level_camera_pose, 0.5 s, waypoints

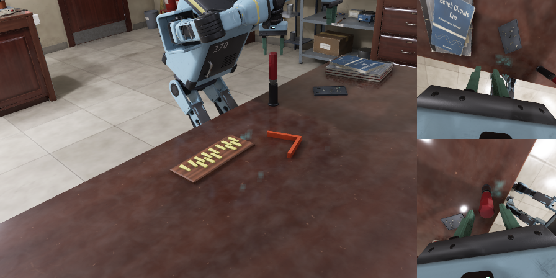R 230 491 1605, 0 100 0, -97 0 24, 56. L 530 439 1838, 0 100 0, -70 0 -71, 26. Base. Camera 731, -4 48 88, 100 8 0
R558623651500600500403500524056 L632610710500600500430500429026 B500500500

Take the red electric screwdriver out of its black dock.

R558641651500600500403500524056
